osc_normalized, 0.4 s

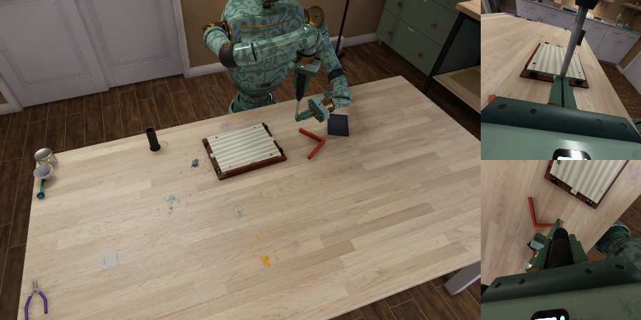R 529 -9 274, 0 0 -100, -73 -68 0, 33. L 530 1 109, 0 -97 -24, -100 0 0, 2. Base. Camera 1466 -570 1030, -64 20 -74, 32 95 -1

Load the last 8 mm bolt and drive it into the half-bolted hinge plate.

[0.000, 0.000, 0.000, 0.000, 0.000, 0.000, 1.00, -0.003, -0.003, -0.002, 0.000, 0.000, 0.000, 0.69, 0.000, 0.000, 0.000]
